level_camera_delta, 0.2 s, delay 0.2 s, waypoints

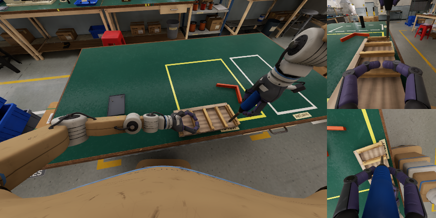R 322 361 238, 0 100 1, -18 1 -98, 24, tips 0 -20 146, 0 21 146. L 168 480 238, 95 28 17, 18 0 -98, 3, tips 0 10 130, 0 -10 131. Base. Head 0 57. Camera 531, 0 84 54, 100 0 0

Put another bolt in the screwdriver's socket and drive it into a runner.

R496502500500500502485t500528486i500461478 L499500499500500500499t500500500i500500500 B500500499
